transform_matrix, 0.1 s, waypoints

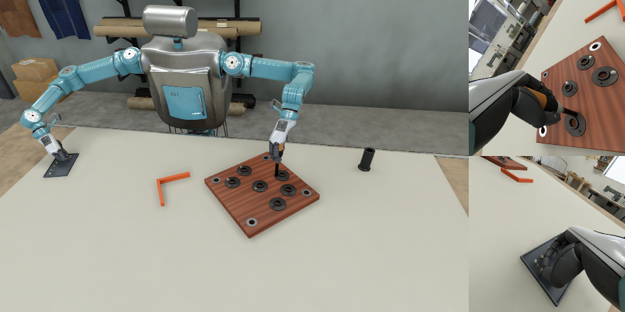R 523 -437 760, -19 25 -95, 78 62 1, 0, tips 18 40 105, 19 54 107, 6 45 62. L 533 473 890, 5 9 -99, -94 35 -2, 20, tips 16 -22 125, 25 -60 126, 6 -56 125. Base. Camera 1351 481 1550, -76 -16 -63, -18 98 -3
right matrix: -0.595 0.781 -0.188 0.523 0.742 0.624 0.246 -0.437 0.310 0.007 -0.951 0.760; gripper: 0.000; thumb: 0.018 0.040 0.105; index: 0.019 0.054 0.107; middle: 0.006 0.045 0.062
left matrix: -0.342 -0.938 0.050 0.533 -0.934 0.346 0.088 0.473 -0.100 -0.017 -0.995 0.890; gripper: 0.020; thumb: 0.016 -0.022 0.125; index: 0.025 -0.060 0.126; middle: 0.006 -0.056 0.125
base: 0.000 0.000 0.000

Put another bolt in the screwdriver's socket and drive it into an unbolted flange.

right matrix: -0.601 0.776 -0.189 0.523 0.737 0.630 0.244 -0.437 0.308 0.007 -0.951 0.773; gripper: 0.001; thumb: 0.018 0.042 0.104; index: 0.020 0.052 0.106; middle: 0.006 0.045 0.063
left matrix: -0.343 -0.938 0.046 0.532 -0.934 0.346 0.084 0.473 -0.095 -0.014 -0.995 0.888; gripper: 0.005; thumb: 0.019 -0.037 0.122; index: 0.022 -0.049 0.123; middle: 0.007 -0.052 0.124
base: 0.000 -0.001 0.000
